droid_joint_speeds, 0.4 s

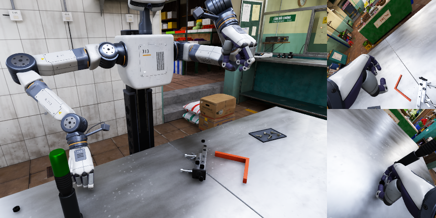R joints 35 86 -73 113 29 -34 68, 438 -435 -4, 0 0 -100, 99 -11 0, 4, tips 18 33 106, 18 61 107, 7 44 66, -10 42 60, -21 41 54. L joints 84 8 -50 81 41 -106 50, 637 15 369, 0 0 -100, -100 0 0, 14, tips 17 -26 107, 17 -68 108, 6 -43 74, -10 -40 66, -21 -39 60. Torso joints 659. Camera 1041 -486 474, -81 48 -35, 51 86 -2

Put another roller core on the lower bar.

[0.17, 0.02, 0.18, 0.28, 0.33, -0.39, -0.20, 0.99, 0.000, 0.000, 0.000, 0.000, 0.000, 0.000, 0.000, 0.000, 0.000, 0.000, 0.000, 0.000, 0.000, 0.000, 0.000, 0.00, 0.00, 0.00, -0.01, 0.00, 0.01, 0.00, 0.85, 0.000, 0.000, 0.000, 0.000, 0.000, 0.000, 0.000, 0.000, 0.000, 0.000, 0.000, 0.000, 0.000, 0.000, 0.000, 0.000]
